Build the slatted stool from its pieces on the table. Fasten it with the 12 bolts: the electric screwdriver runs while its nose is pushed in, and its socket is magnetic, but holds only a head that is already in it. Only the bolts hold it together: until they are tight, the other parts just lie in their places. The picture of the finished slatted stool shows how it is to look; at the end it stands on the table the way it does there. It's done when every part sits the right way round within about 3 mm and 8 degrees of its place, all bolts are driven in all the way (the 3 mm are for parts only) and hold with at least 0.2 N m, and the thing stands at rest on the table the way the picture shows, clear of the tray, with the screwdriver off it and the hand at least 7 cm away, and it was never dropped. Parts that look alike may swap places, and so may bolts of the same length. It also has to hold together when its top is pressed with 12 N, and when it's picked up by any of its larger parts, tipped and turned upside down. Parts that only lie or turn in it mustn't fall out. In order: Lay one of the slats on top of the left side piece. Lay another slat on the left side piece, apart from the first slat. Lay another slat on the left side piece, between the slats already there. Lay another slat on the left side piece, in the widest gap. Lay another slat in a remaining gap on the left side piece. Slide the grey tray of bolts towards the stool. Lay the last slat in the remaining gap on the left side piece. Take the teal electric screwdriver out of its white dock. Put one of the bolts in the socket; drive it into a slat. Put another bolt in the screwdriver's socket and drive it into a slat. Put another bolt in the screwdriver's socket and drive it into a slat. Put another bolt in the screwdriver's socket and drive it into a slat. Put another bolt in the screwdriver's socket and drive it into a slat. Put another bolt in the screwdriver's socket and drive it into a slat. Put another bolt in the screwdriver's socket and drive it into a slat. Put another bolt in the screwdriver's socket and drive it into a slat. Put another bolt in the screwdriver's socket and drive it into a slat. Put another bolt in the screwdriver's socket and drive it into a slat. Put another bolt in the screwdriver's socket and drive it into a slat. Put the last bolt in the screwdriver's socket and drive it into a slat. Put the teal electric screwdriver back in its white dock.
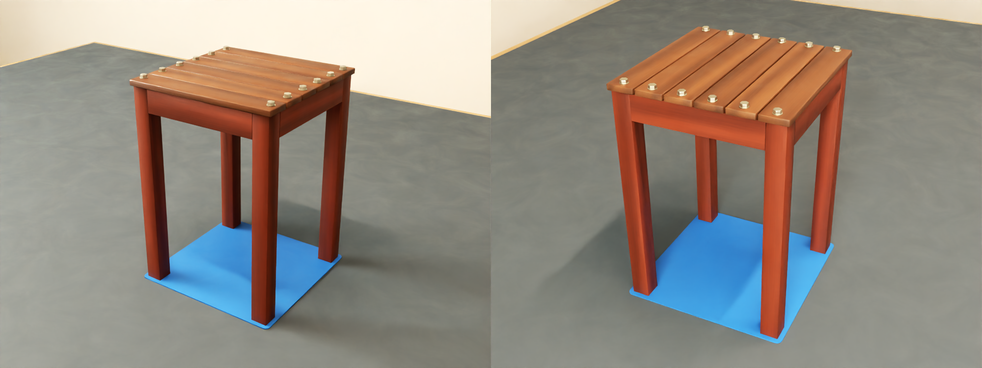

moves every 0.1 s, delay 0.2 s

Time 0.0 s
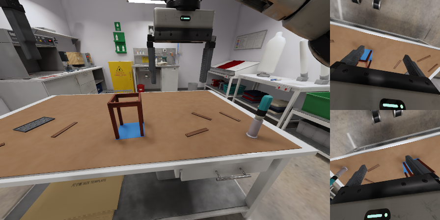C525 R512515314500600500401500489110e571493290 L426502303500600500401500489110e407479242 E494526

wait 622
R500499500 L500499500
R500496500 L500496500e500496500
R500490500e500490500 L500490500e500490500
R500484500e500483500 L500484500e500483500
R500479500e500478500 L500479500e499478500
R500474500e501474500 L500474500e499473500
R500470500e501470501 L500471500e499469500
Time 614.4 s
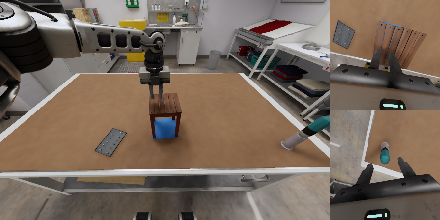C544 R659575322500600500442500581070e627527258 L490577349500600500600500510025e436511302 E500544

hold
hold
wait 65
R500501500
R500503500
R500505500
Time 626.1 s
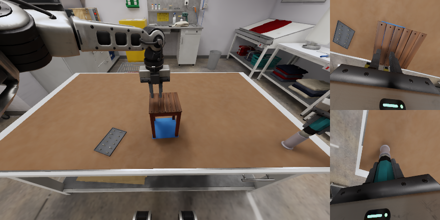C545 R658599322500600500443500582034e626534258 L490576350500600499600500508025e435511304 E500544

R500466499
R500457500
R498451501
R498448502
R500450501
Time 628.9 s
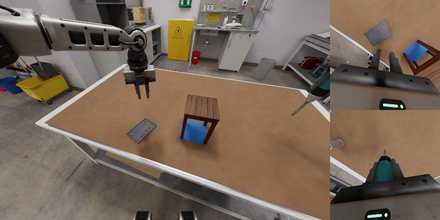C544 R644559340500600500434500575034e617521275 L475574348501600500598499520025e423508299 E500544

R523499468500506500500 L527500502500506500500
R513498479500504500500 L517500501500504500500
R504498491 L507500501
R501498497500501500500
hold
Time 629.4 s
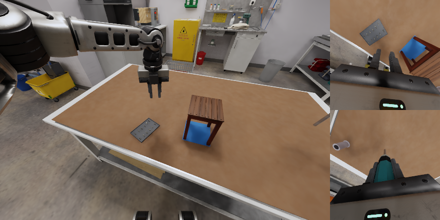C544 R657559323500600500443500582034e624522261 L490574350500600500600501508025e435510304 E500544

L500500500
hold
hold
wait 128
R498498500 L499501500500501500500
R494497500500502500500 L498504500500503500500
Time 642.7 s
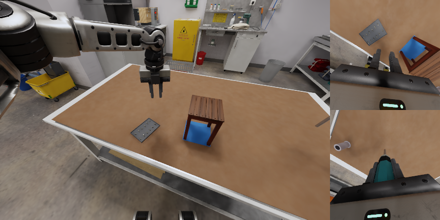C544 R658559322500600500444500583034e624522261 L490574350500600500600500508025e435510304 E500544

R486494500500504500500 L495509500500505500497
R475491500500507500500 L492515499500509500507
R466489499500510500500 L489521499500513500496
R458487499500512500500 L486526499500516500500
R454485499500513501500 L484529499500518500496
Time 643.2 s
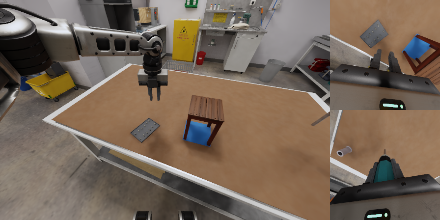C544 R648556322501600500452500588034e626523257 L487580350499600500600501495019e432513305 E500544

R452485499500514501500 L483530498500519499500
R452485499500514501500 L483531498500519499497
R452486500500514500500 L485530499500519500500
R452486501500514500500 L486530500500519500500
R451487501500514501500 L485530500500519500500
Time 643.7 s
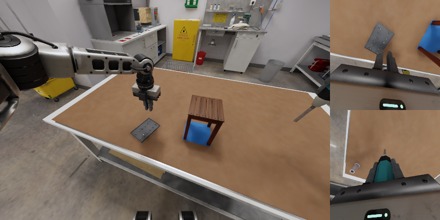C544 R620548322501600500478500598034e626523255 L478598349500600499591500458012e426521305 E500544

R450487501500514501500e495491512 L484530499500518500500
R451486500499514501500 L484530500501518500500
R451484500500514501500 L484530500501519500503
R451485500500514500500e490484516 L485529500500518500500
R452486500500514500500e488476513 L486526500500516500495
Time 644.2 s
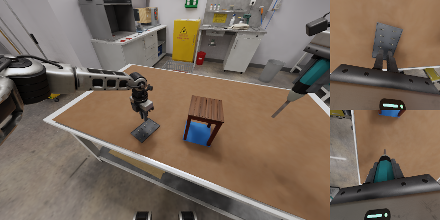C544 R597543322500600500502500600034e623520262 L471614349500600500573500432015e421531304 E500544

R454486500500513500500e487474513 L489521499500513499500
R459487500500512501500e487476512 L492515499500515500500
R467489500500510501500 L496507500500526500500
R477492500500507500500 L499502500500538500500
R488495500500504500500 L500499500500543500500
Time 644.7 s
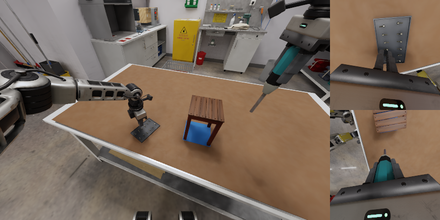C544 R575536322500600500524500597034e617508269 L465623349500600499545499411009e420536303 E500544

L500500500500544500500
L500500500500544500500
L499500500500544500500
L499500499500544500500e500498500
L500500499500538500500
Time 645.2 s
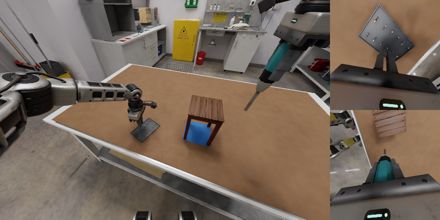C544 R571535322500600500528500596034e615506271 L465623349500600500467499406009e419537303 E500544

L501499500500522500500
hold
hold
L500500500500500500500
hold
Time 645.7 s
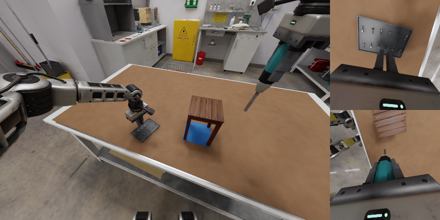C544 R571536322500600500528500596034e615507271 L465624349499600500436499423009e419537303 E500544

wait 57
L499501500
L499504500500501500500
L498506500
L498506500500501499500
L498506501500501499500
L498506501500501500500
L499505500
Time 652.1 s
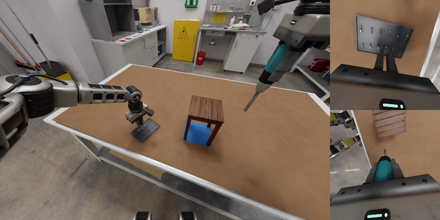C544 R572536322500600500528500596034e615507271 L464626349500600499435500424009e419539303 E500544

hold
hold
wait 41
L500502500500501500500
L500508500
L500513500500501500500
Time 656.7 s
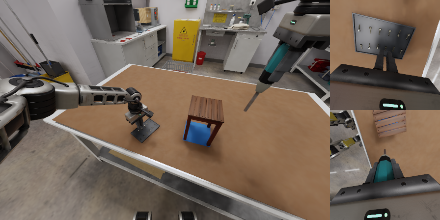C544 R572536322500600500528500596034e615507271 L464628349500600499434499425009e420540303 E500544

L500511500
L500505500501501500500
L500501500
hold
hold
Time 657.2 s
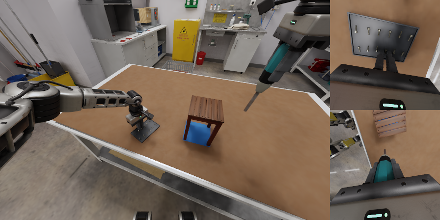C544 R572536321500600500528500596034e615507271 L464632349500600500433500426009e421542303 E500544

hold
hold
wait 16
L500501500500500500491
hold
hold
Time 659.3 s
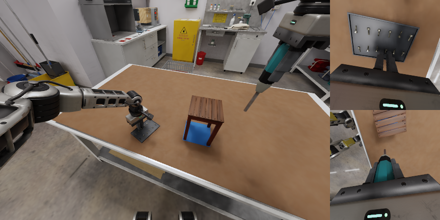C544 R572536322500600500528500596034e615507271 L464632349500600500433500426005e421542303 E500544

hold
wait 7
L500499499
L500497500
L500493500
L501490500
